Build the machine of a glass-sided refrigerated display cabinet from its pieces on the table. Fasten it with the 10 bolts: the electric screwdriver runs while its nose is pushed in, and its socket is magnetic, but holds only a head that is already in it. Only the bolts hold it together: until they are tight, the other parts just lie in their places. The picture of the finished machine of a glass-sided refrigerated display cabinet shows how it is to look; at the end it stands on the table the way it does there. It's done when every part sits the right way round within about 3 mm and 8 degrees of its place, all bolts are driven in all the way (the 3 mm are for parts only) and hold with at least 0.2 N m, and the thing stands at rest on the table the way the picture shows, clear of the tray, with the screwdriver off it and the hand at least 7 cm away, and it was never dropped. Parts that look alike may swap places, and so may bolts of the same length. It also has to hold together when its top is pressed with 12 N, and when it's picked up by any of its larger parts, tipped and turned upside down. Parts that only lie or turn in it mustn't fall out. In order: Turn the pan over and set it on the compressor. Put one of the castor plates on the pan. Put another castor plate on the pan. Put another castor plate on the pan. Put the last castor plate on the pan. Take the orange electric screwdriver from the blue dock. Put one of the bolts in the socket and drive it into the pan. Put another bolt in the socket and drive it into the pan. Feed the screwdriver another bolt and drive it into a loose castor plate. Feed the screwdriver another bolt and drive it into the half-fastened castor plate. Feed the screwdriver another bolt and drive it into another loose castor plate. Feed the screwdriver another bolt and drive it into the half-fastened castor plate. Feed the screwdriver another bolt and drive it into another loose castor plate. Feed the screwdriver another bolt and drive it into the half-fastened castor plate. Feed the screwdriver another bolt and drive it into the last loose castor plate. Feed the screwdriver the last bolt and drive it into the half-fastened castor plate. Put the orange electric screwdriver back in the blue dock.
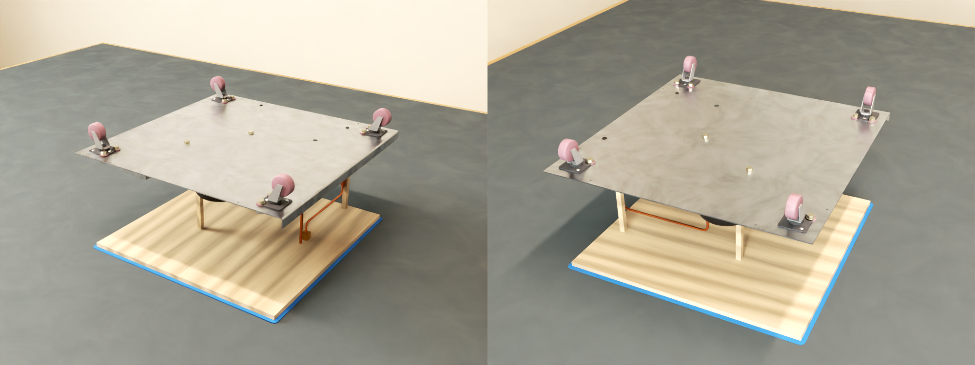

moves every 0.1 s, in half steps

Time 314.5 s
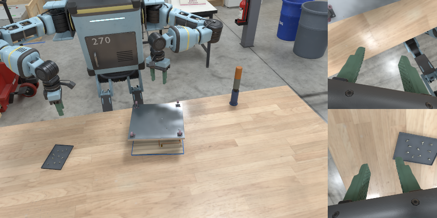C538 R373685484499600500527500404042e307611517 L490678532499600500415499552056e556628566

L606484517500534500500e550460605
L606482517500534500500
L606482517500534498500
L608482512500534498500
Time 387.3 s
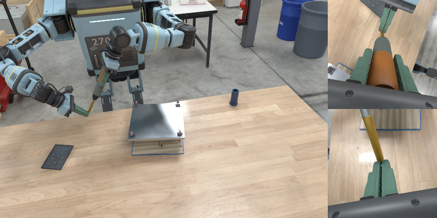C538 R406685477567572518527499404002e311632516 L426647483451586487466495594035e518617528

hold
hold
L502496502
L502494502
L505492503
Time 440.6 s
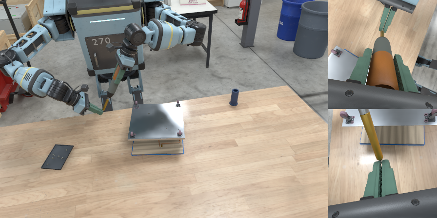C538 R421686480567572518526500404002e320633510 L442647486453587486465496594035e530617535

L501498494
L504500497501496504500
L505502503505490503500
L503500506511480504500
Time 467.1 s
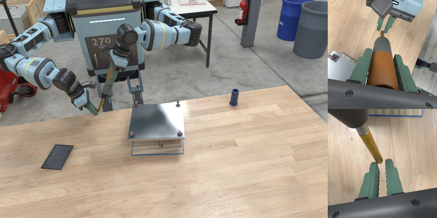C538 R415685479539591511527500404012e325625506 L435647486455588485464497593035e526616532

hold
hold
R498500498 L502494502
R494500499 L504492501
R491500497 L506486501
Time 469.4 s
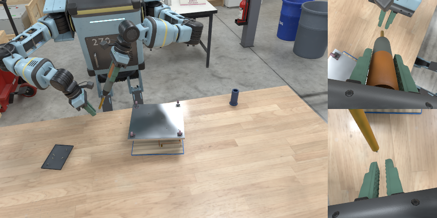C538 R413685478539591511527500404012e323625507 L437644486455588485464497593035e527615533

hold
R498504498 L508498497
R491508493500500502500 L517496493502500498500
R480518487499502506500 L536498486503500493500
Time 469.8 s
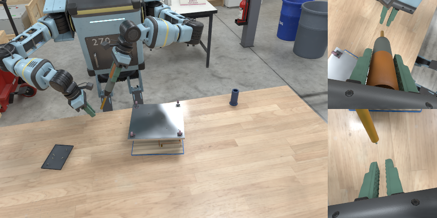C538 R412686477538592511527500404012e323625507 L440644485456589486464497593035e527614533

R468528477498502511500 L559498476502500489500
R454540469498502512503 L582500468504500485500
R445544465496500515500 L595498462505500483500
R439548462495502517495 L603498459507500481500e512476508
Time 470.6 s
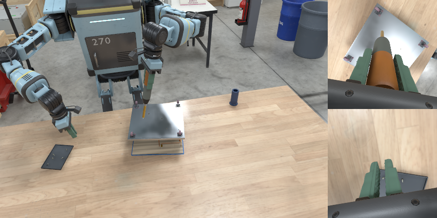C538 R388706462518598505524501403010e322628508 L481644469482598495464498593035e531608536

R440544459495500517500 L608500456505500479500
R441550463495500517500 L603510460505500481500
R441548463495502517500 L592514466505500483500
R446548466496502515500 L571524474504500485500
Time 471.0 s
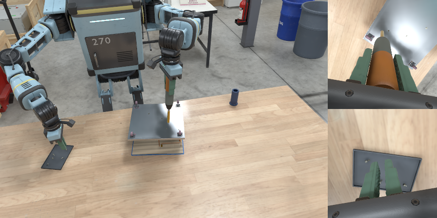C538 R375716454505600502523501403010e325631507 L502647461495600499463499593035e528605534

R455546471496502513500 L550536482502500488500
R466542481495502509500 L529540489
R480534487497500505500 L513536494
R491526493498500502500 L506528499
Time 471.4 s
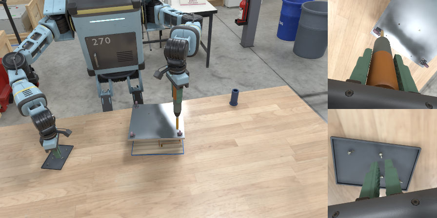C538 R369725450500600500522500403010e329635507 L507655458499600500463500593035e527608533

R500518500 L502520500
R502510502 L500508500
L498500500502500498500
hold
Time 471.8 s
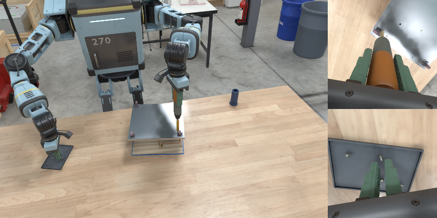C538 R369727450500600500522500402010e330637507 L507657458500600500463500593035e527610533

L500498500500500500500
hold
hold
hold
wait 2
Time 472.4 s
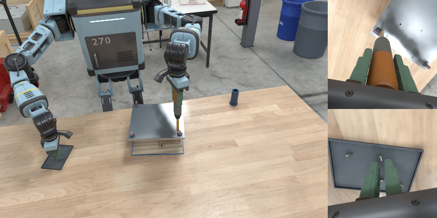C538 R369727450500600500522500402010e330637507 L507658458499600500463500593035e527610533

hold
hold
hold
hold
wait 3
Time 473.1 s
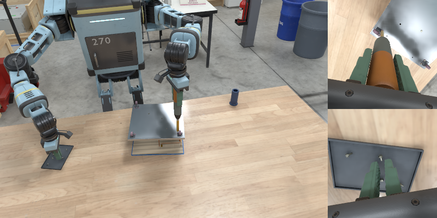C538 R369727450500600500522500402010e330637507 L507658458499600500463500593035e527610533

hold
hold
hold
hold
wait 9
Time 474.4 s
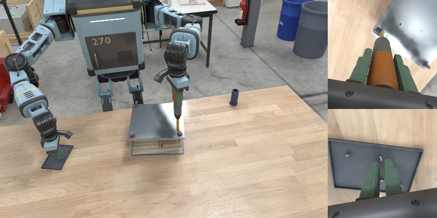C538 R369727450500600500522500402010e330637507 L507658458499600500463500593035e527610533

hold
hold
hold
hold
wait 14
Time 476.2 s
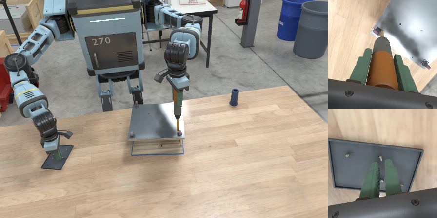C538 R369727450500600500522500402010e330637507 L507658458499600500463500593035e527610533

hold
hold
hold
hold
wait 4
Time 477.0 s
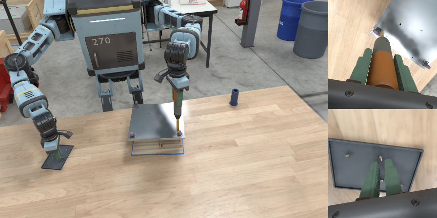C538 R369727450500600500522500402010e330637507 L507658458499600500463500593035e527610533

hold
hold
L502500502
R500502500 L503504504
R500504502 L502506502
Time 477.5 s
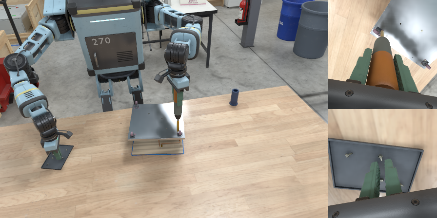C538 R369727450500600500522500402010e330637507 L508658459499600500463500593035e527610533

R500506502 L500504500
R498508500 L496502501
R498508500 L494500499
R500506500 L493500497
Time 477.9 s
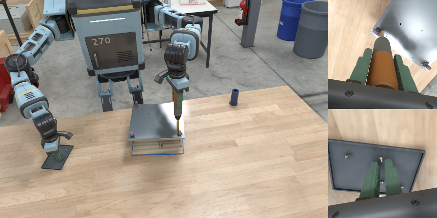C538 R369728450500600500522500402010e330638507 L507659459500600500463500593035e527610533

R500506500 L495502497
R500506500 L500502500
L502502502
hold
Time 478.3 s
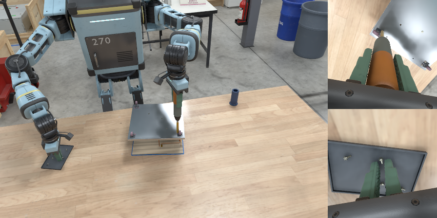C538 R369729451500600500522500402010e331638507 L507660458500600500463500593035e527611533

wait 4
L500498500
hold
L500500502
L500504500
L502508500
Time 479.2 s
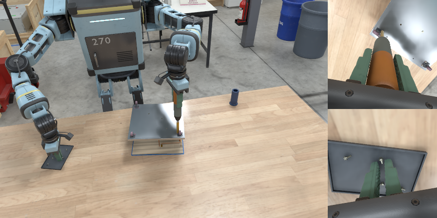C538 R369729451500600500522500402010e331638507 L507660459499600500463500593035e527611533

R500502500 L502512500
R500502500500500500490 L502512500
L500512500
hold
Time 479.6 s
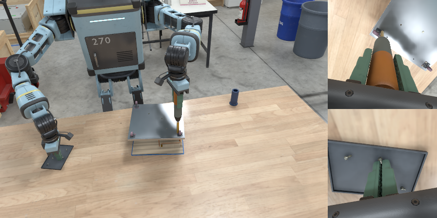C538 R369729451500600500522500402002e331638507 L508661459499600500463500593035e527611533

L500510500
hold
L502510500
hold
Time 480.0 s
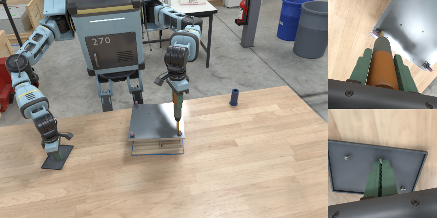C538 R369729451500600500522500402002e331638507 L508661459499600500463500593035e527611533

hold
R500500498
R500496498
R501490496 L500510500
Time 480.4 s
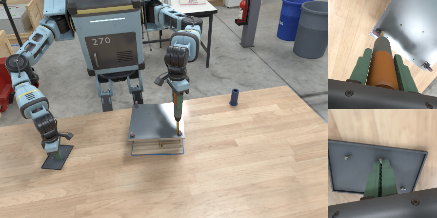C538 R369729451500600500522500402002e331638507 L508661459499600500463500593035e527612533

R501480496
R502472498
R500470500 L500510502
R500472500
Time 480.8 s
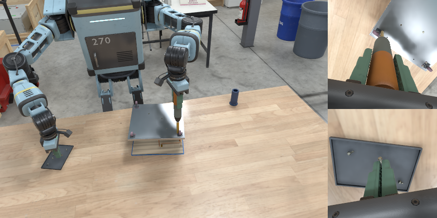C538 R369724450500600500522500402002e329636507 L507661459500600500463500593035e527612533

R500478500 L502512502
R500486500
hold
L500510500
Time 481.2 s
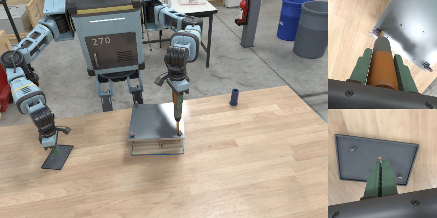C538 R369721451500600500522500402002e327634507 L508662459499600499463500593035e528612533

hold
hold
hold
L502510502
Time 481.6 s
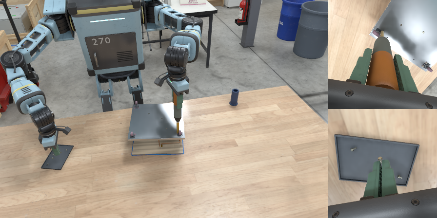C538 R369721451500600500522500402002e327634507 L507662459500600500463500593035e527612533

hold
hold
L500510500
hold
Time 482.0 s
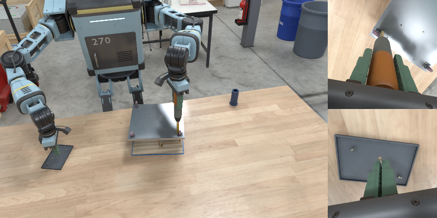C538 R369721451500600500522500402002e327634507 L508662459499600500463500593035e528612533

hold
hold
hold
hold
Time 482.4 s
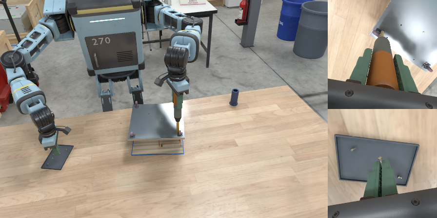C538 R369721451500600500522500402002e327634507 L507662459500600500463500593035e528612533

hold
hold
hold
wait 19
R502500500
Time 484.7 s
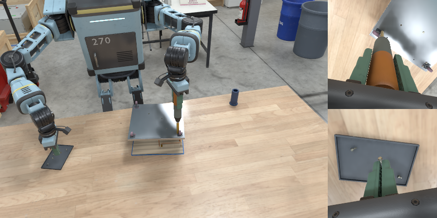C538 R369721451500600500522500402002e327634507 L507662459500600500463500593034e527612533

R509496505500502498500 L502506500
R518488509499504492500 L502500500
R529480517498506486500 L500490502
R543472527499510480500 L500478502
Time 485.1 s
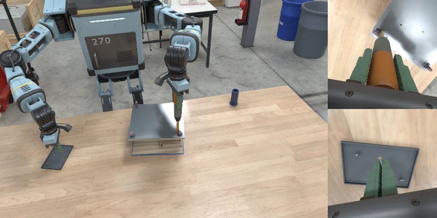C538 R372718453505600499519498402002e325633508 L508661459499600500463500593034e528611533

R557462535498512474500 L500456502
R561456538499514470500 L494438503500500502500
R562460542499516470500e468490515 L475440506501500504500
R564462544501514469500 L455446512501500508500
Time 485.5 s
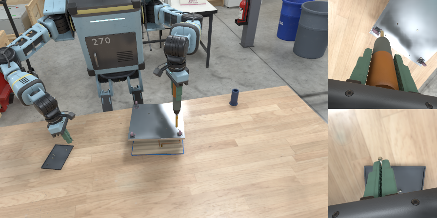C538 R385710461525597496508493401002e317631511 L506650459498600500463499593034e527607533

R566458542501514469500 L432458519503500516500
R563456540501514469500 L413472527504500522500
R562456540503514469500 L398486531506500523500
R562456540503512469500 L390492531504500526500
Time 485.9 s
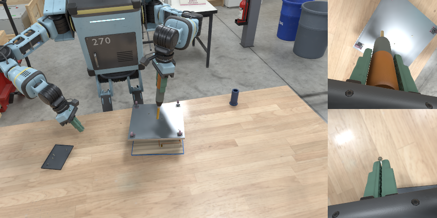C538 R399700469545589492496494400002e312631514 L488644465484599503464492593034e526606533

R562456540503512469500 L385494529504500526500
R563456540503512469500 L388496531504500526500
R557460535503510471500e493502505 L388496531504500526500e484516490
R546466531504508477500 L390498531505500528500
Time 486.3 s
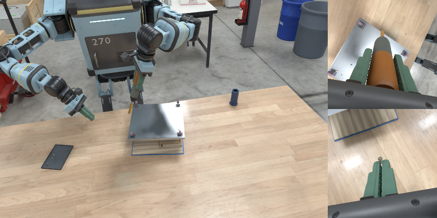C538 R412691477563577489486498401002e310632516 L464643471466594505466482592034e524610531

R532472521503506483500 L397500525504500524500
R520482513502502489500 L412504521503500520500
R511488504 L436508515502500514500
R507494503500500498500 L459510511502500510500
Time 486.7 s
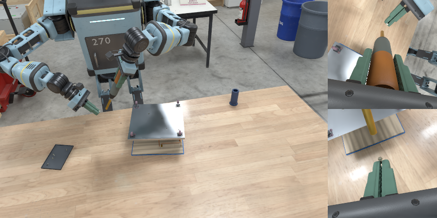C538 R417686480569571489484501401002e310632517 L445644476453588508469475592034e519615529

L479508508
R500500500 L490506504
R500498500
hold
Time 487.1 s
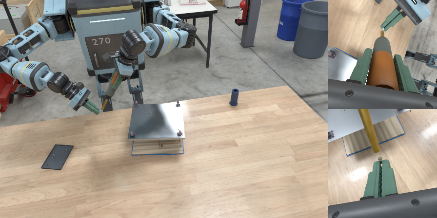C538 R418686481569571489484500401002e310632517 L441646477451587508470475592034e519616528

hold
hold
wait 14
L496500501
L492502499
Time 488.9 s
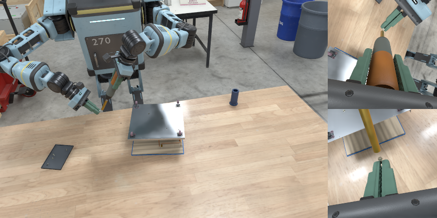C538 R418686481569571489484500401002e310632517 L441646477451587508470475592034e519616528

L490502500
L490502500
L492502501
hold
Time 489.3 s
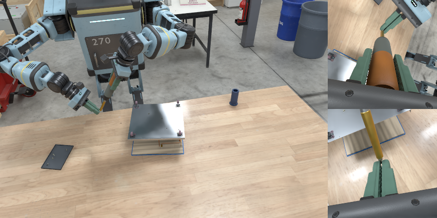C538 R418686481569571489484500401002e310632517 L439647477451587508470475592034e517617528

L499500504
L499500506
L498498502
L496496499
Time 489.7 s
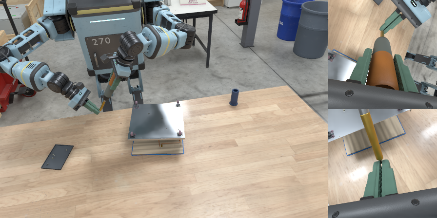C538 R418686481569571489484500401002e310632517 L439647477451587507469475592034e518617528

L497498494
L501500496
L506502499504494501500
L507502503508486501500
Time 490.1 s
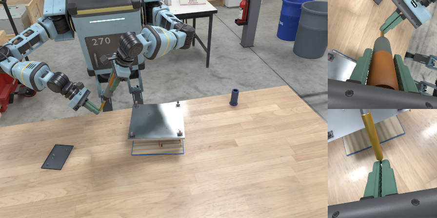C538 R418686481569571489484500401002e310632516 L439647476451587509469473591034e517617528

R500498500 L503500506516472497500
L497498505525456494500
L494496501534446494500
L495498497536442496500
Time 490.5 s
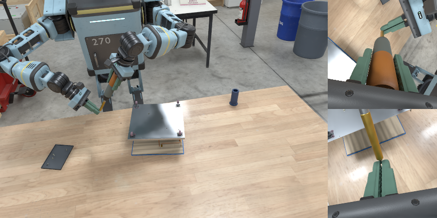C538 R418686481569571489484501401002e310632517 L439647477451587508443461572034e518616528

L498500498536440496500
L502502500536440496500
L502502502536440496500
L502500502536440496500
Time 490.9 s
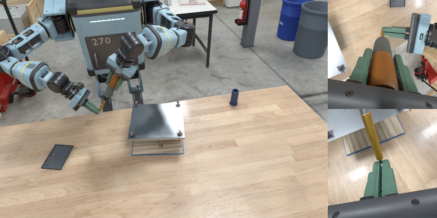C538 R418686481569571489484500401002e310632517 L439647476450586508418450527034e518614528

L500500502534440496500e505484503
L500498502536440496500
L500498502536440494500
L500500502536442494500
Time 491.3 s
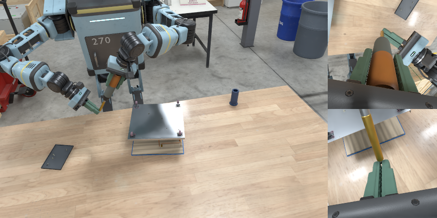C538 R418686481569571489484500401002e310631517 L440648476450586508415453476034e519611529

L502498502530450497500
L502496502522460498500
L500498502514478500500
hold
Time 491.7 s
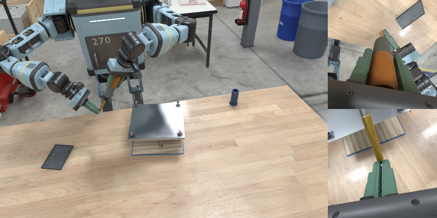C538 R418685481569571489484500401002e310632517 L440648477450586507426462445034e519610529

hold
hold
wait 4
R500502500500500500514
R500502500500500500510
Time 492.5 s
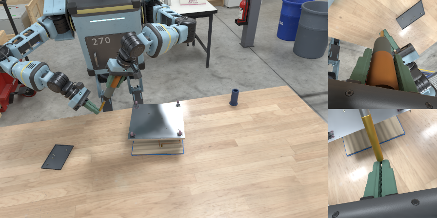C538 R418686480569571489484500401004e310632517 L440648477450586507426462445034e519610529

hold
hold
L500496500
R498500502 L502494500
R494502501 L508490499
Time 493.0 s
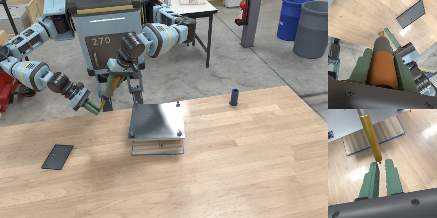C538 R418686481569571489484500401012e310632517 L440648477450586508426462445034e519610529

R483506497503502504500 L520486497500500498500
R470512493507506507500 L534484494499500494500
R457522485510510512500 L555486487498498490500
R443534475515514518504 L576490479498498486500
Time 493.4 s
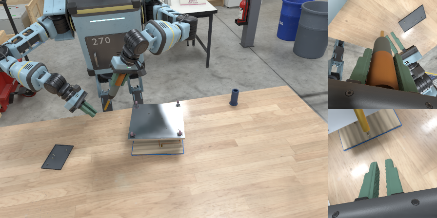C538 R412689479565575489480504402012e308631518 L447645475454588507424465445034e521608530

R436540466518518521500 L593494476497500482500
R430544459520522525497 L606498476496500478500
R426546458521524529500 L611498475496500476500
R424546460519526529500 L609498474496500476500
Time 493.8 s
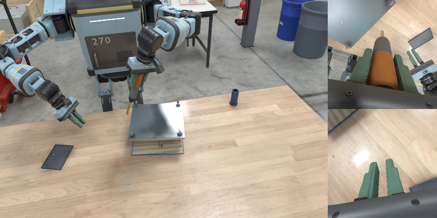C538 R397698471549587493463513408013e308630518 L469645470468595505420476445034e526604533

R427546462517526528500e512492486 L607500474496500478500
R429546461515528528500 L608500476496500478500
R427544462513528530500 L609500474496500476500
R423544462513528530500 L607498472496500476500
